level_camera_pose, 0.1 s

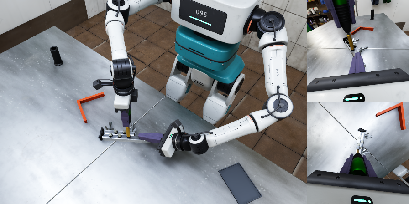R -95 816 606, -1 100 0, 8 0 100, 36. L -40 929 601, -80 44 40, 45 0 89, 0. Base. Camera 1723, 1 76 65, 100 -1 0
R476704401499600500508500600036 L490732400420544540545500589000 B500500500

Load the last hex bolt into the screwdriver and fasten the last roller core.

R476703402500600500508500600000 L490735400421546540545500589000
